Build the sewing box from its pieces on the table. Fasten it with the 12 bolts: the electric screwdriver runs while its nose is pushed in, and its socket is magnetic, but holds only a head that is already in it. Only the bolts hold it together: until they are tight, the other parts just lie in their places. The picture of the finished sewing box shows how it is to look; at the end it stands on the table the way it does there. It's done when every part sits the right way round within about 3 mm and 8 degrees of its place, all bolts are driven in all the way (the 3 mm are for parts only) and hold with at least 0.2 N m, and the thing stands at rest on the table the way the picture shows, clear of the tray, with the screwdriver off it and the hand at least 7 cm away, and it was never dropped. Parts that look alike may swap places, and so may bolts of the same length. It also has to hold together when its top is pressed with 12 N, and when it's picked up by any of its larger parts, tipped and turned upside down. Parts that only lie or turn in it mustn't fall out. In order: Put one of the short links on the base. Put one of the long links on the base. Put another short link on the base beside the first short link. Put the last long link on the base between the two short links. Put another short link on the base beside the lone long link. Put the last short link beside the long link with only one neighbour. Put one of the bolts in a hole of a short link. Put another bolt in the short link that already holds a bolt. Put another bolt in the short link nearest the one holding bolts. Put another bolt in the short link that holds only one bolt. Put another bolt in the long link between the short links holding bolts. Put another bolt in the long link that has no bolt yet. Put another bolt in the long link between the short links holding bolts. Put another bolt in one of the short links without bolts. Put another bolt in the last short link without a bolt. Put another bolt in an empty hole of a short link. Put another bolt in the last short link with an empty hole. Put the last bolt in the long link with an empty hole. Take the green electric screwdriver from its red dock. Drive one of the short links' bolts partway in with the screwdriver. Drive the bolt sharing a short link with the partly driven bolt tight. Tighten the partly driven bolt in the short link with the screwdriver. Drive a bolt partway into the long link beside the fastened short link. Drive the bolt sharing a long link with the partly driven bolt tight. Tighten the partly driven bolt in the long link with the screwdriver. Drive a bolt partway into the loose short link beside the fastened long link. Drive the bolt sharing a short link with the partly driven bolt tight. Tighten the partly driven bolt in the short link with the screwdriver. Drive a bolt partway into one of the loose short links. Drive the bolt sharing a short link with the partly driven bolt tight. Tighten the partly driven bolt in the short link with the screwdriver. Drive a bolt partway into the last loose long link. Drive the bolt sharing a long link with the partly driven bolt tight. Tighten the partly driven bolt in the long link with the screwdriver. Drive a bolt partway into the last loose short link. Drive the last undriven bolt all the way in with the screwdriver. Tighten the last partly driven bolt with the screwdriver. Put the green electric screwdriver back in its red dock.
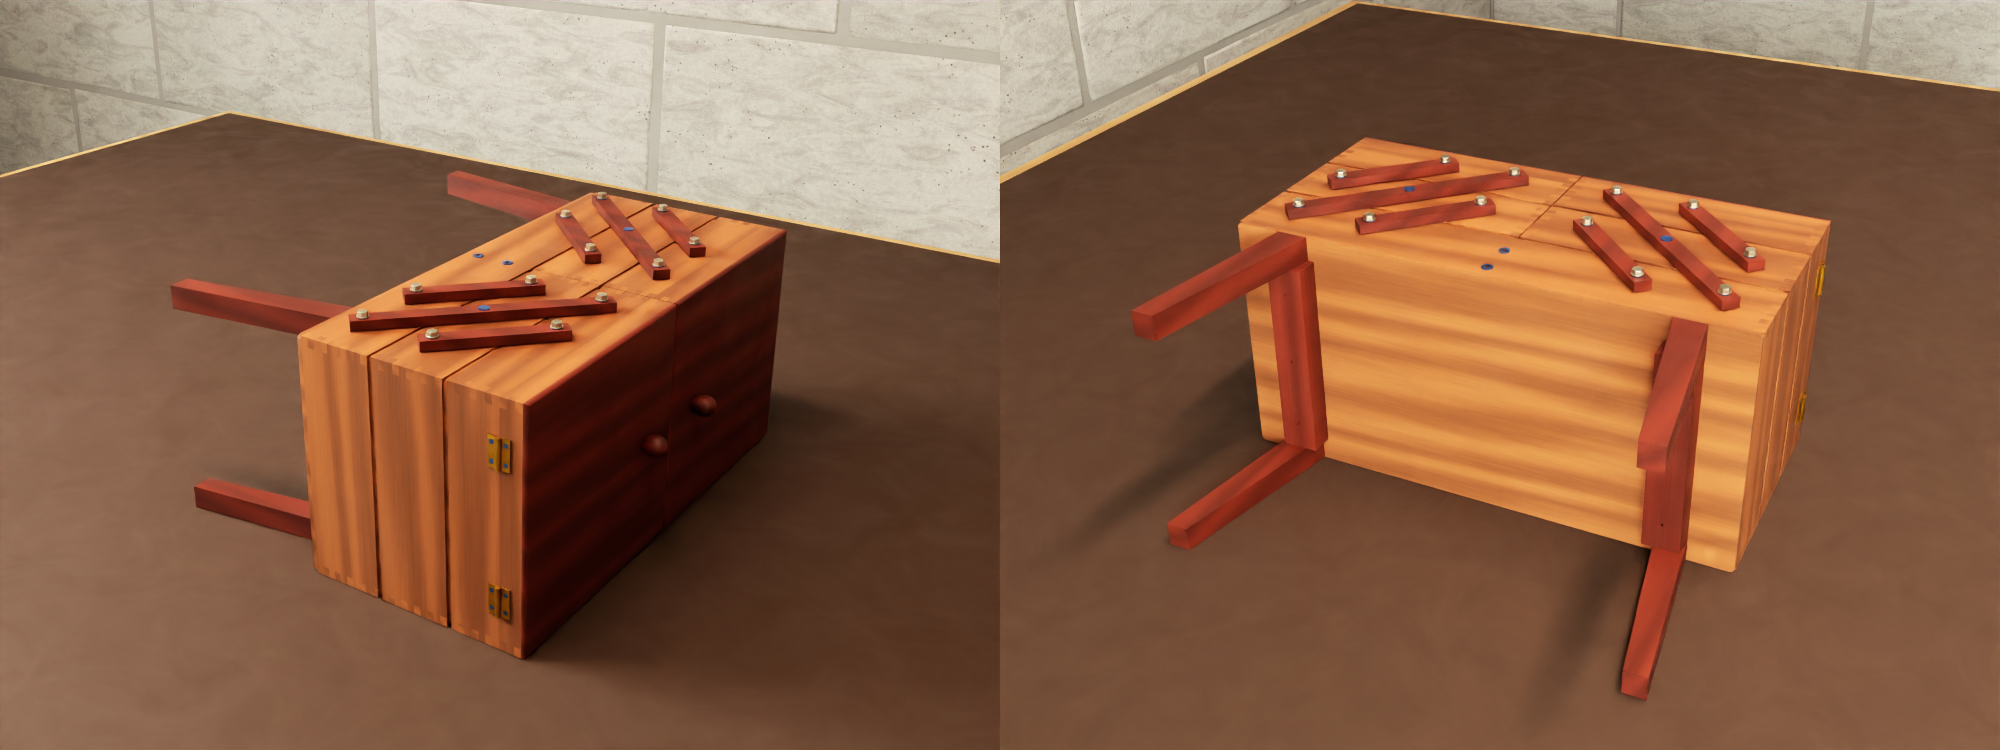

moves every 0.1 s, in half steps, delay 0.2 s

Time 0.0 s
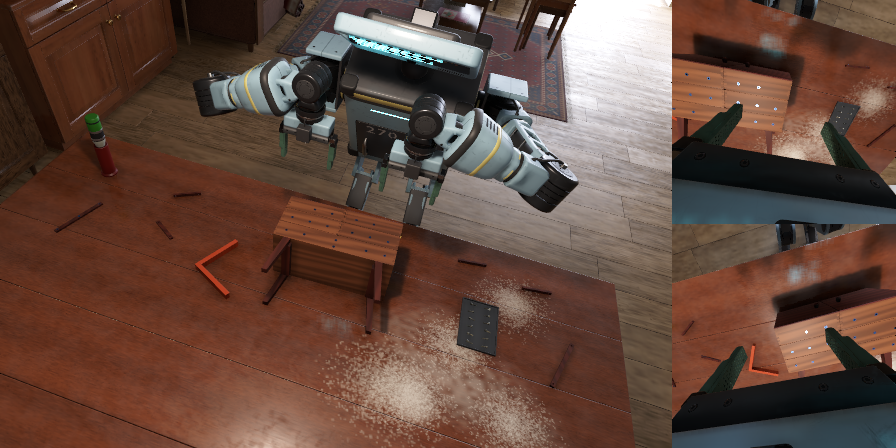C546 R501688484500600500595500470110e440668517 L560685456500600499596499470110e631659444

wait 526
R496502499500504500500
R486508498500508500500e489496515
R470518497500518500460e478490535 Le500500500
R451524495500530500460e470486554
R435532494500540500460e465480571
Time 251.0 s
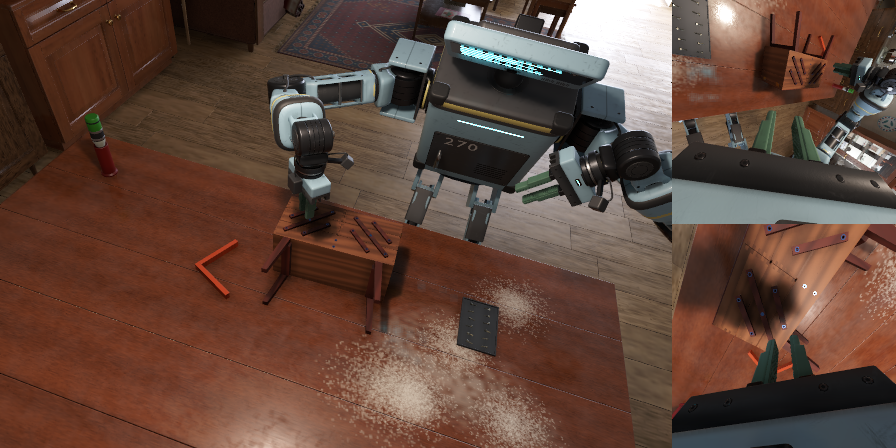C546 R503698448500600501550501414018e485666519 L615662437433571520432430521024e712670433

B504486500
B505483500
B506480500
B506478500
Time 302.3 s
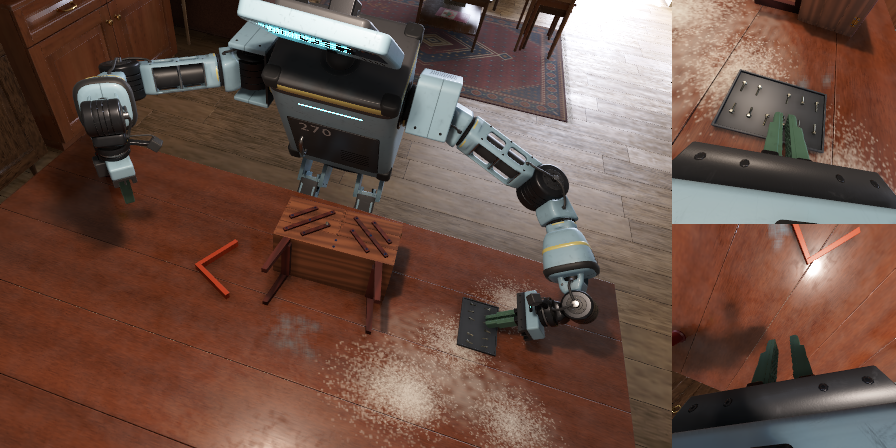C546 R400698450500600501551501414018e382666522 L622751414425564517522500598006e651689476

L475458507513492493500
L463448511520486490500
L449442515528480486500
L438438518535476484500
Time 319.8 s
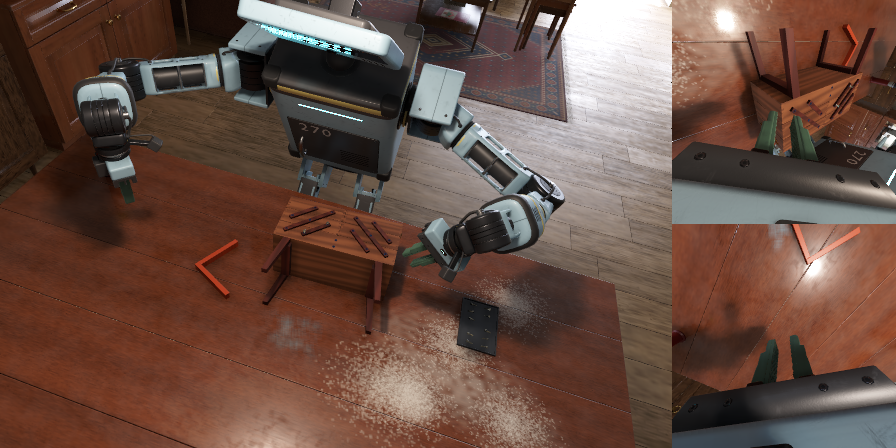C546 R400698450500600501551500414018e382666521 L565705423448580530435440547020e641685460

L575546467467532523500
L573556469466532523500
L572558470466532523500
L574558471464530522500
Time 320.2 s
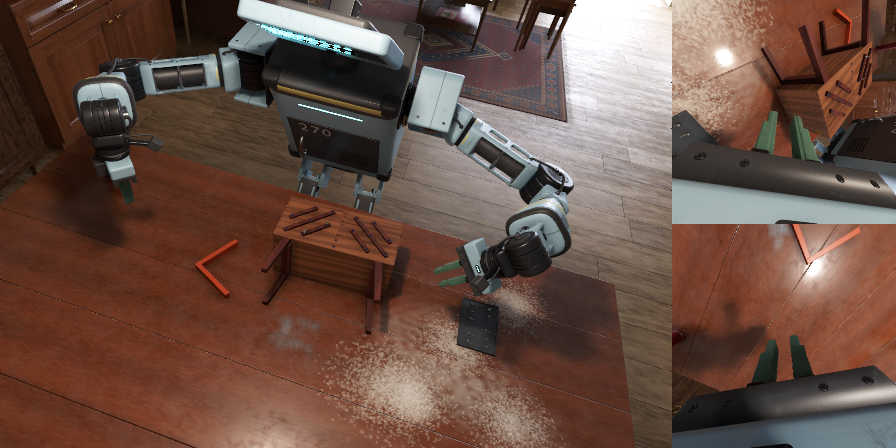C546 R400698450500600501551501414018e382666521 L583713416440576526461445574020e649683469

L574560471462530521500
L575560469462530521500
L572562470462530521500
L572562472460528519500e486528491
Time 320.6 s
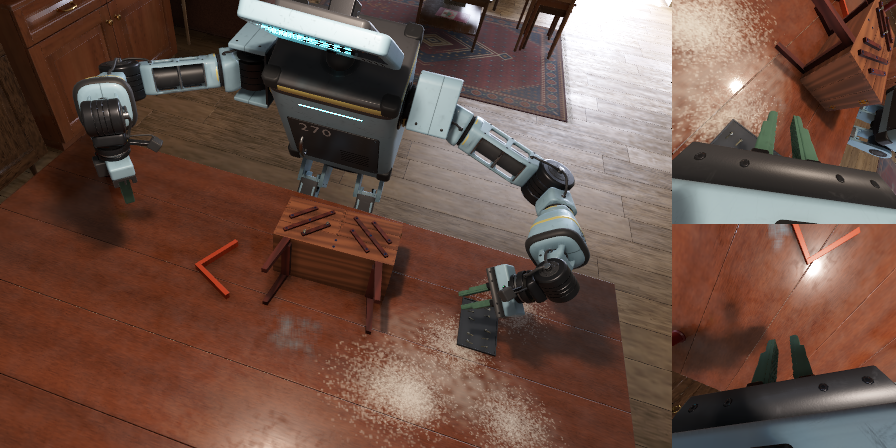C546 R400698450500600500551500414018e382666521 L599726410433571520489463592020e652684474

L565560474464524516500
L553556479469522513500
L536548484478516510500
L522538490486510504500
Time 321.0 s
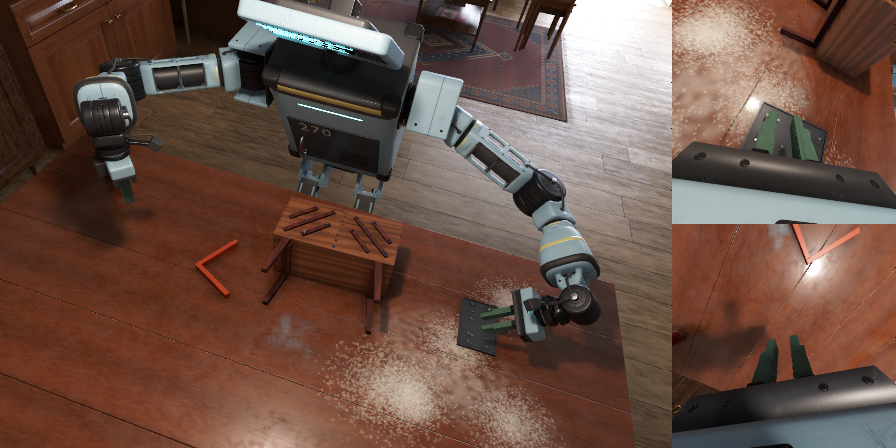C546 R400698450500600500551501414018e382666521 L614739404426566515511489599020e648691472

L508526494491504501500
L503516499
hold
L500502500
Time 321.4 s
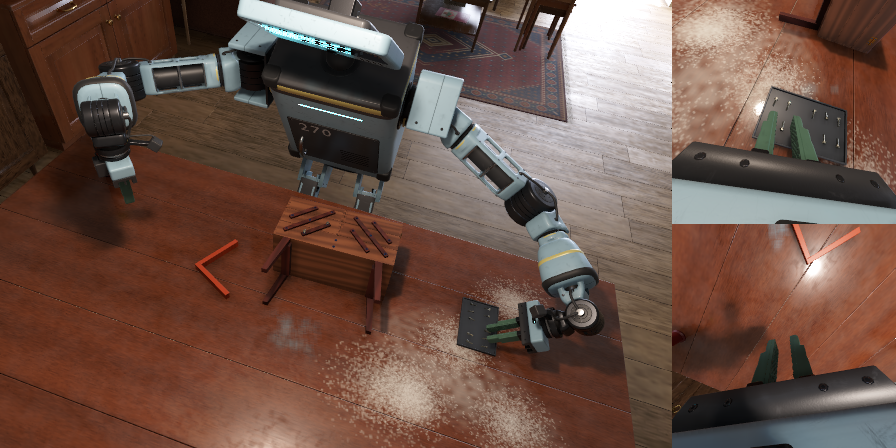C546 R400698450500600501551501414018e382666521 L619746402425564514518500598020e644696469

hold
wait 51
L500502500500502500492
L499506502
L497512503500502500500
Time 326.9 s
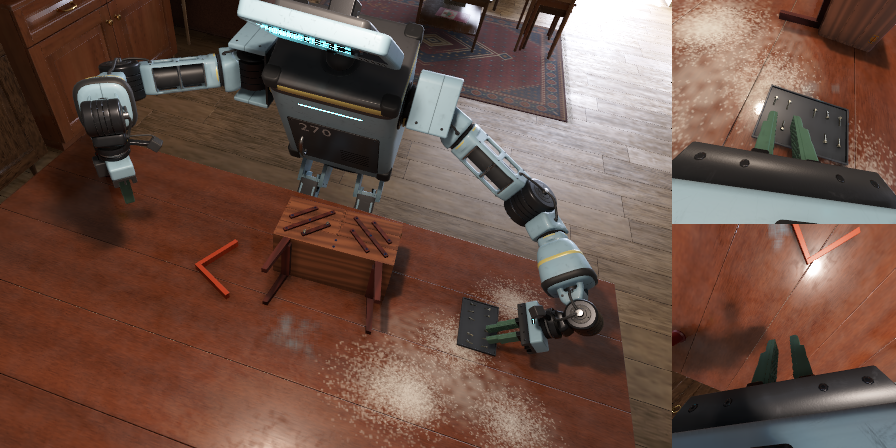C546 R400698450500600501551501414018e382666521 L619747402425565514518500598020e644696469

L499516502500502500500
L499518502500502500500
L499514502
L500508500
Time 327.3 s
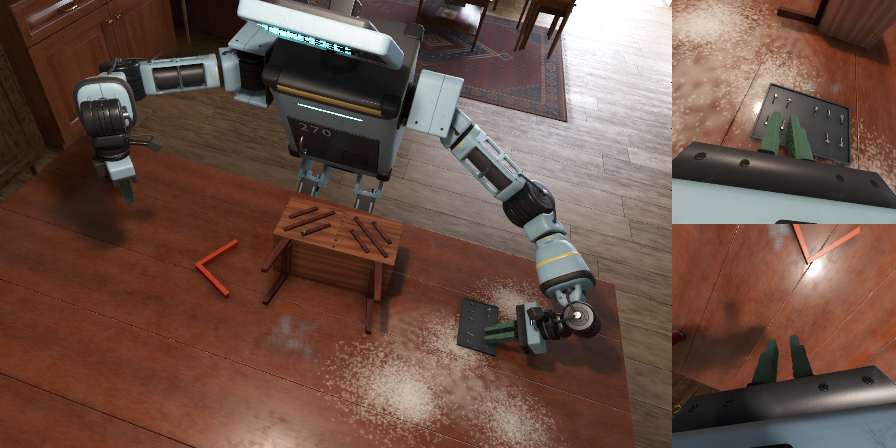C546 R400698450500600501551501414018e382666521 L618749403425565515519500598012e643697468

hold
L500500500
L500500500500500500488
hold
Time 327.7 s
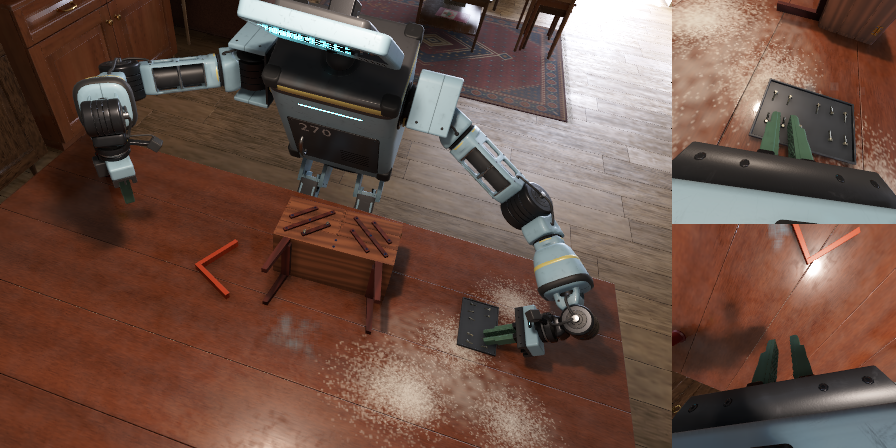C546 R400698450500600501551501414018e382666521 L618751403425565515520500598012e642698467

hold
hold
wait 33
L500494500
L499484502503500499500
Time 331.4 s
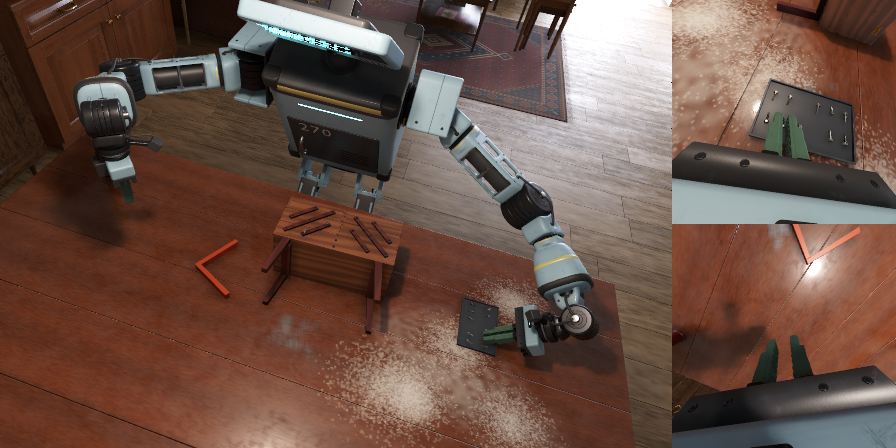C546 R400698450500600501551501414018e382666521 L618751403425565515520500598006e642698467

L492472506505498497500
L482460511510492495500
L469450519519486491500
L456442526527482488500
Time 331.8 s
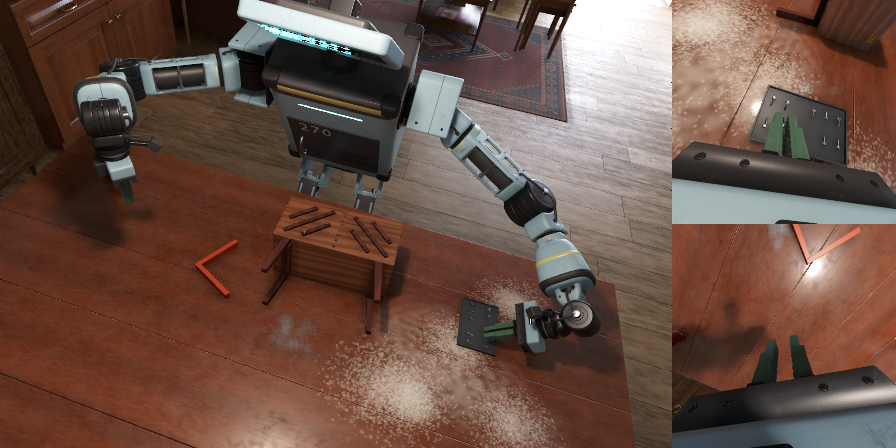C546 R400698450500600501551501414018e382666521 L617747404426565516518497598006e644696469

L445436535535478484500
L436434543540472481500
L431438545540470479500
L430438543538470479500
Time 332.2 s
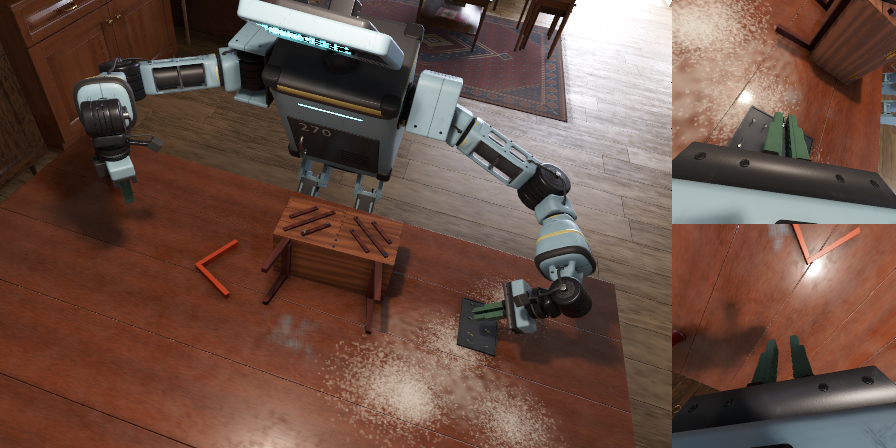C546 R400698450500600501551501414018e382666521 L607734410431570520501474597006e651688475

L430436543536470478500
L429436545536468478500
L430436543536468478500
L430440543534468477500
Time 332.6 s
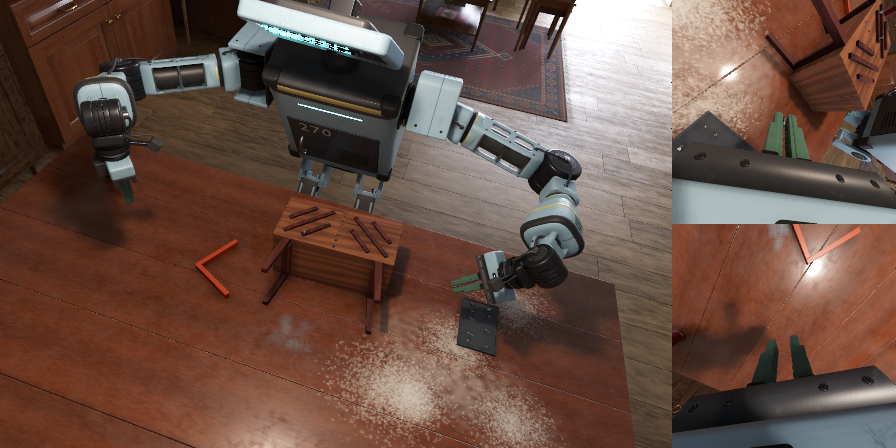C546 R400698450500600501551501414018e382666521 L591720420438575525474451583006e655678477

L428448542533468475500
L425458543533468475500
L423472545531466474500
L420486546529466474500
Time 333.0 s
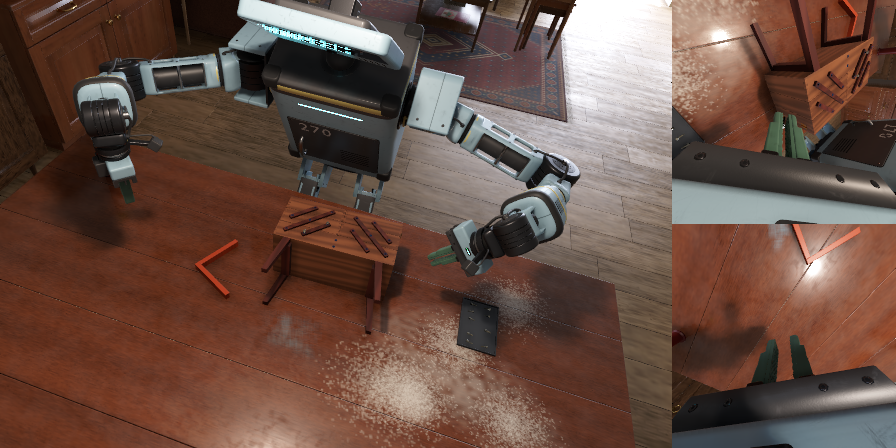C546 R400698450500600501551501414018e382666521 L576708429446579530446440559006e653679474

L418494547529466474500
L415496549527466473500
L415498549526464472500
L416498547526464471500
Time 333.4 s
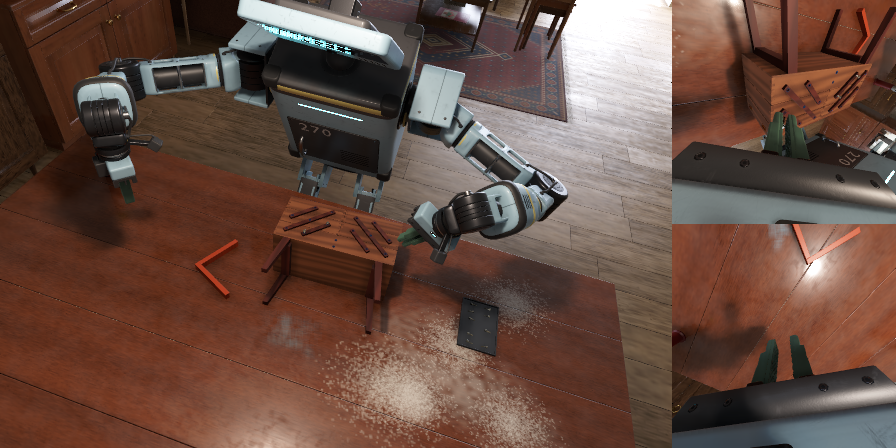C546 R400698450500600501551501414018e382666521 L558705439454582534423444529006e644685464

L415500549526464471500
L417500551524464470500
L419500552522462469500
L419500552520462469500
